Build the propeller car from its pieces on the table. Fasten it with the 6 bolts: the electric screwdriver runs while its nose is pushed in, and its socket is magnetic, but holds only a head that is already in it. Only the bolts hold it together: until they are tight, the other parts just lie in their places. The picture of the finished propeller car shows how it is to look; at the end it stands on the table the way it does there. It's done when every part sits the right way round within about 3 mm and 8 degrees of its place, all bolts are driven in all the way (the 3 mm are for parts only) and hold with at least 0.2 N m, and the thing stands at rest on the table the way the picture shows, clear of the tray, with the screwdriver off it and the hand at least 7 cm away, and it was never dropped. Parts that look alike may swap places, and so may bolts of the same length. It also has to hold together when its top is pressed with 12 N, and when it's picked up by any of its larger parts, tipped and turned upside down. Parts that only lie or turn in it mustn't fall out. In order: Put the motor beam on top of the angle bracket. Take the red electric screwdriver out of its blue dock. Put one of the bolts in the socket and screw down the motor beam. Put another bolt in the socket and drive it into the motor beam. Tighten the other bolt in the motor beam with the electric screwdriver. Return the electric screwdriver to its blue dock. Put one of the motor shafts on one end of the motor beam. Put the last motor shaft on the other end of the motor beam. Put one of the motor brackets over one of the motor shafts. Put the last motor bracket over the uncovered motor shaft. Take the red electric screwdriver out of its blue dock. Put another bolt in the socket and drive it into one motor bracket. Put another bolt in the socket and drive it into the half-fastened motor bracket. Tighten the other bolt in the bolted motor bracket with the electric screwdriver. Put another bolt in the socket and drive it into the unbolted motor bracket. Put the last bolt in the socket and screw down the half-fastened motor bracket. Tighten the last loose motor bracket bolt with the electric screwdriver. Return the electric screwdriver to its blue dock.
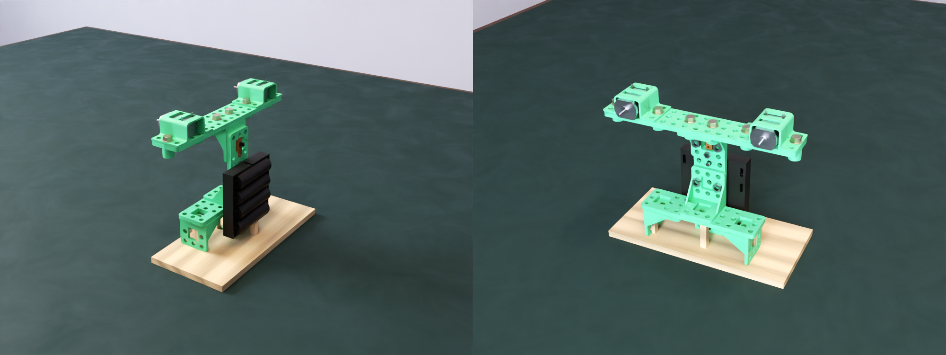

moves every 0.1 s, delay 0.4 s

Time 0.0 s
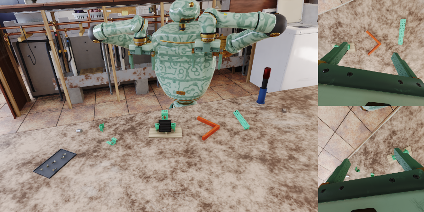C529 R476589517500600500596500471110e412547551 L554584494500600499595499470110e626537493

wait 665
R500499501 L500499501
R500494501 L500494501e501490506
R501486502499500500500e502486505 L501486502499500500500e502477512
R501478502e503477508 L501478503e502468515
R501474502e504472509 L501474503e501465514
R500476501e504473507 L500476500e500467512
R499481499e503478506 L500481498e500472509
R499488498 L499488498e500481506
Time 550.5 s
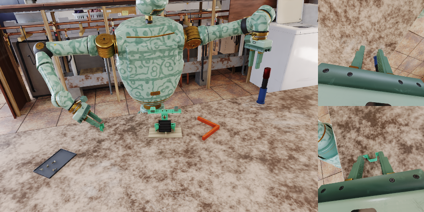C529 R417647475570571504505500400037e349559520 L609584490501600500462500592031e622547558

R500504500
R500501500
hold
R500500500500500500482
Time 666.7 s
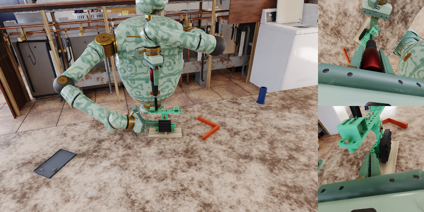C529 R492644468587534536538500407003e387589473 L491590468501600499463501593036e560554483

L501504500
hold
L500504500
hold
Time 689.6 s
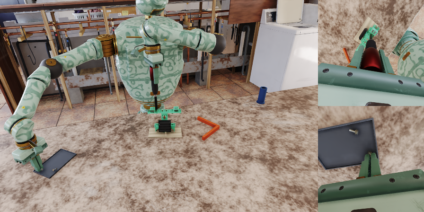C529 R369654407500600500464500407003e378568473 L491588468501600499463501593036e560552483

R534478514502495486500
R543479517501494482500
R549481519501494480500
R552482520501494480500
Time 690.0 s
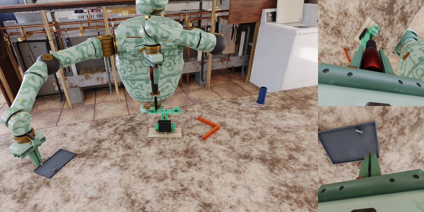C529 R371646408504600501465502406003e375563475 L491588468501600499463501593036e560552483

R553483520501494480500
R552482521500494480500
R551481520500494479500
R552481519499494479500e495502506
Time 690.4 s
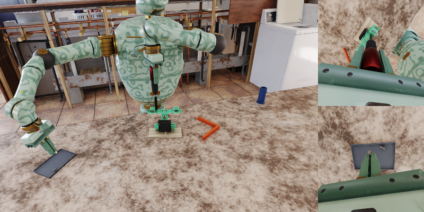C529 R389638414528596503475511404003e368560481 L491588468501600500463501593036e560552483

R552482519499495479500
R552483520499495479500
R551486521498495479500
R551487521497496479500
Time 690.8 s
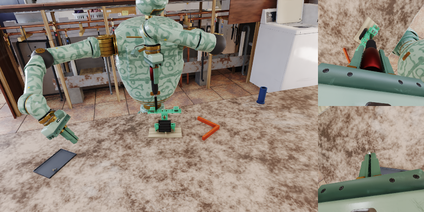C529 R411631423553584507487516402003e364561486 L491588468501600499463501593036e560552483

R551487520498497479500
R551487520498497479500e505511496
R551489520497497479500 L500496501
R550491520496498479500 L500488501
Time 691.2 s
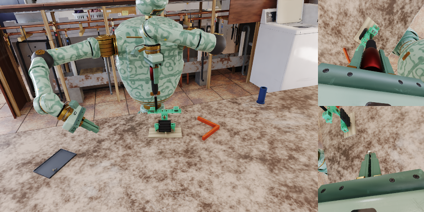C529 R433624431575565510500515401003e363563488 L491588468501600499463501593036e560552483

R547495520496498480500 L499481499
R542498518497499482500 L497479496
R534502515498500485500e512523493 L493480490
R522506510498500489500 L485483479
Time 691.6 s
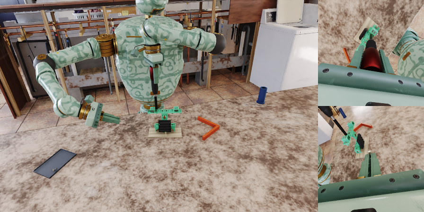C529 R456619439591541512509510401003e365568486 L491587468501600499463501593036e560552483

R511508505499500493500 L479486470
R504505502 L477490466499499501500
L480495470
L486502479
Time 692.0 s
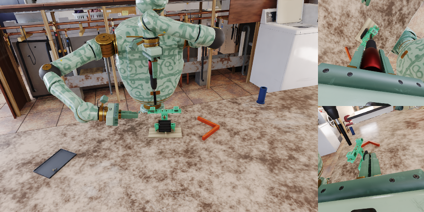C529 R474618446598517513513502401003e370578483 L490579466501600500463501593036e557545483

L492506488
hold
hold
hold
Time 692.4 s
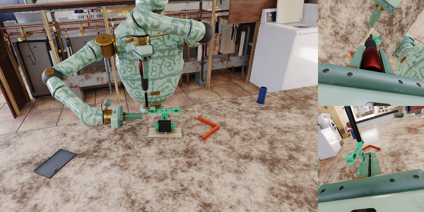C529 R477620447599511513513501401003e372582483 L480575453501600500462500592036e544540483

L500499501
hold
hold
hold
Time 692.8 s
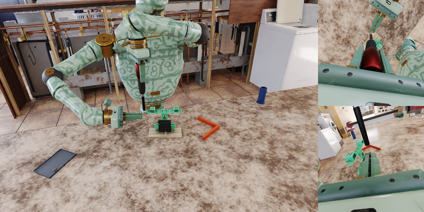C529 R477620447599511513513501401003e372582483 L479577449500600499462501592036e541541483

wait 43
L499499501
L494499499
L491501498
L492504499
L495505500
L498504500
L500503501
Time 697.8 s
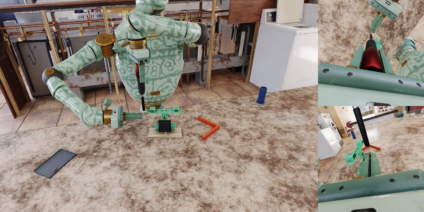C529 R477620447599511513513501401003e372582483 L477578449500600499462501592036e540541483

L500502501
L500502501
L500502501
L500503501
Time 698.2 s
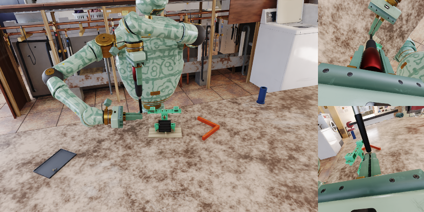C529 R477620447599511513513501401003e372582483 L475580448500600499462501592036e537542483

L500504501
L500504501
L500503500e501507498
Re500501500
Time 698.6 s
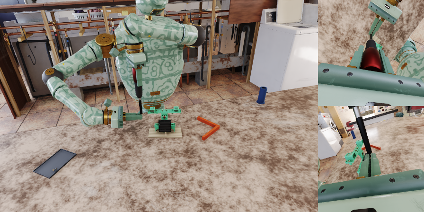C529 R477620448599511513513501401003e372582483 L475581449501600499462501592036e538543483

L500502500
hold
R500498502500500499500 L500503502
L500502500
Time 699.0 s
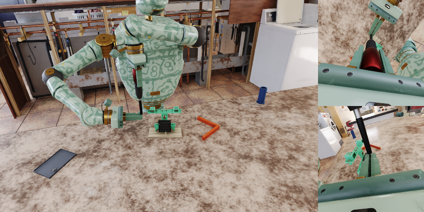C529 R477620448598512513513501401003e372582482 L475582449501600499462501592036e538544483

L500500500
L500498501
R501498501 L500498501
hold
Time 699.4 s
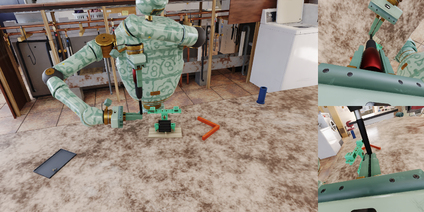C529 R477620448599511513513500401003e372582483 L475582449501600499462501592036e538544483

hold
hold
hold
hold
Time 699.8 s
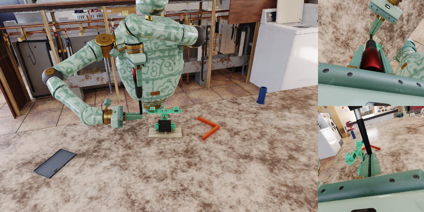C529 R477620447599511513513500401003e372582483 L475581449501600499462501592036e538543483

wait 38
R500499501500500500510
hold
hold
hold
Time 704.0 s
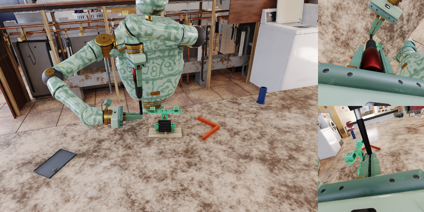C529 R477620447599511513513500401003e372582483 L475581448501600499462501592036e538543483

R499504500 L503495501
R497511499 L507489502
R496516500500499500500 L514485506
R497519503499498501500 L522484511
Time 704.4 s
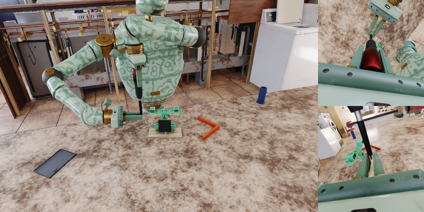C529 R477620447599511513513500401013e372582483 L475582448500600499462501592036e538544483

R502520510499496504500 L530485515e533497501
R509520520498494507500e507500494 L536488520
R516519527498491509500 L539492524
R521516532497490510500 L540496526
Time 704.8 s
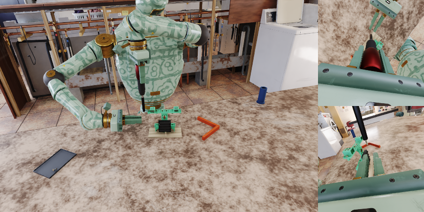C529 R475625447598511514514500401013e373584483 L479578450500600499462501592036e541542483

R523518533497489510494 L539504526
R524516529497489509500 L537510524e539515509
R522514523498492508500 L529515519
R518511514499495505500 L519517512
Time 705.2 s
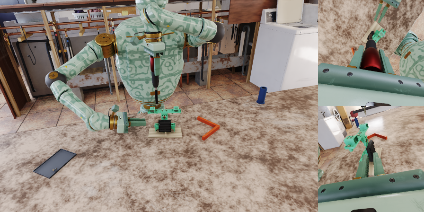C529 R480634456595522524524500403013e376585480 L495574459500600498462502592036e558541484

R511508507 L509517507
R504508503 L503517503
R501506500 L500513501
R500504499
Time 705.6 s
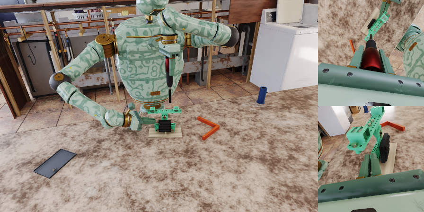C529 R490640467587534535537500407004e383585474 L509579467500600499462501592036e574547488

R500503500 L500500501
R500503500
R500503500500500501500
hold
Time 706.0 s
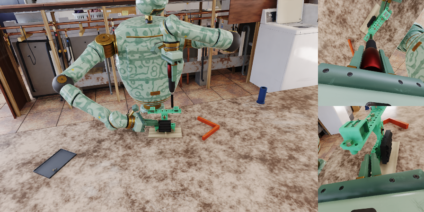C529 R492644468587534536538500408004e387587472 L510586468500600499462501592036e578552489

hold
hold
hold
hold
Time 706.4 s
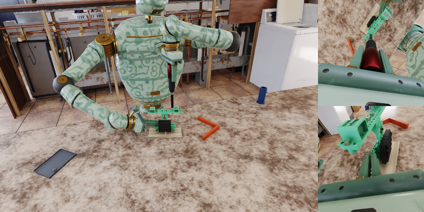C529 R493644468587534536539501408004e387588472 L510586468500600499462501592036e578552489

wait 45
L500499500
L499500499
L499500498
L499500499
hold
L500500500
hold
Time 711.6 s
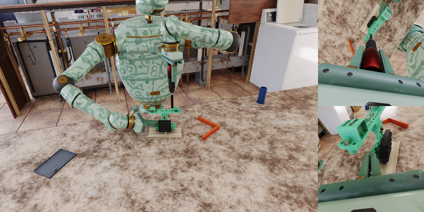C529 R493644468587534536539501408004e387588472 L510586468500600499462501592036e578552489

hold
L500499501
hold
hold
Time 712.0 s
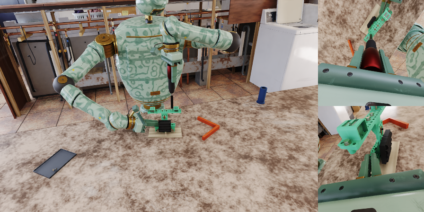C529 R493644468587534536539501408004e387588472 L510587468500600499462501592036e577552489

L499500500
hold
hold
L501499501
hold
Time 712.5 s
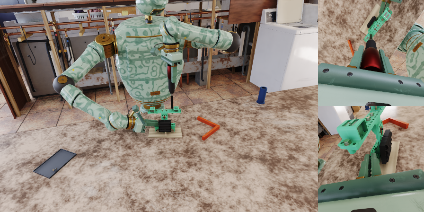C529 R493644468587534536539501408004e387588472 L510587468500600499462501592036e577553489

hold
hold
hold
hold
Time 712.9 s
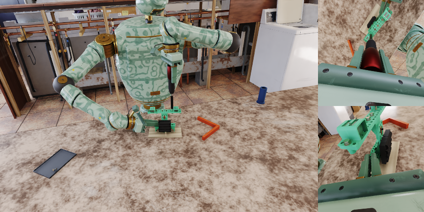C529 R493644468587534536539501408004e387588472 L510587468500600499462501592036e577553488

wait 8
L500500500
L499501501
L499501501
L500501500
hold
L500500501
L500500501
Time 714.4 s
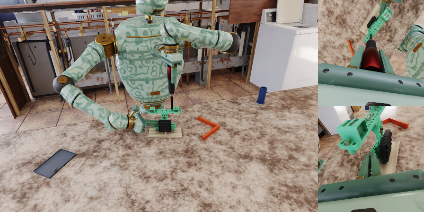C529 R493644468587534536539501408004e387588472 L510588468500600499462501592036e577553488

hold
hold
hold
hold
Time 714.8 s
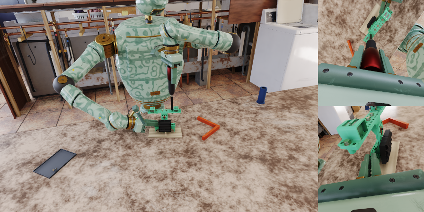C529 R493644468587534536539501408004e387588472 L510589468500600499462501592036e578554488

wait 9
L499500501
L500502501
L500503501
L500504501
hold
hold
L500503500
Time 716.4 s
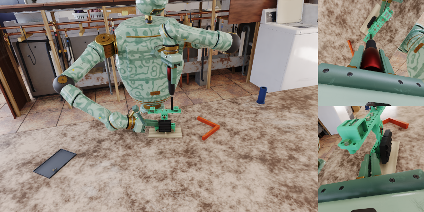C529 R493644468587534536539501408004e387588472 L510589468500600499462501592036e578554488

hold
hold
hold
hold
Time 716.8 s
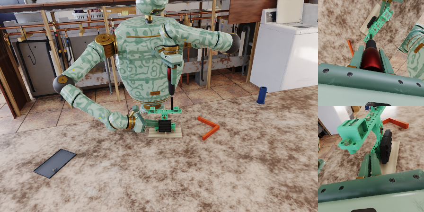C529 R493644468587534536539501408004e387588472 L510589468501600498462502592036e578554489

hold
hold
hold
hold
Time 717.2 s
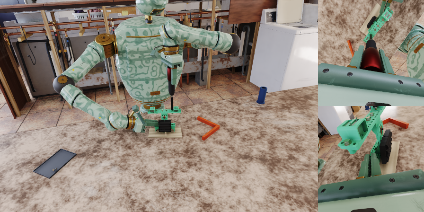C529 R493644468587534536539501408004e387588472 L510589468501600499462501592036e578554488

hold
hold
hold
hold
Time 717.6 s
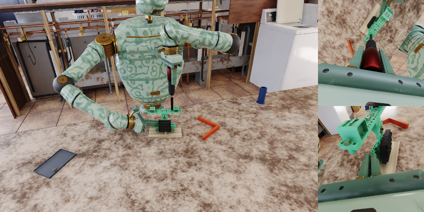C529 R493644468587534536539501408004e387588472 L510589468501600499462501592036e578554488

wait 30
L500501501
L499500501
L499498501
L500497500
L500495501
L500493501
L500491501
L500493500
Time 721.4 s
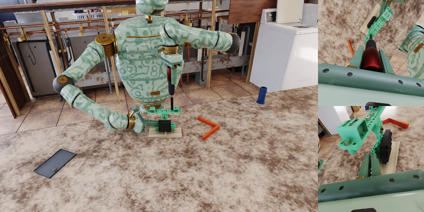C529 R493644468587534536539501408004e387588472 L510589468501600499462502592036e577554488

L500496500
R499502500
R495498498
R490492496500501502500
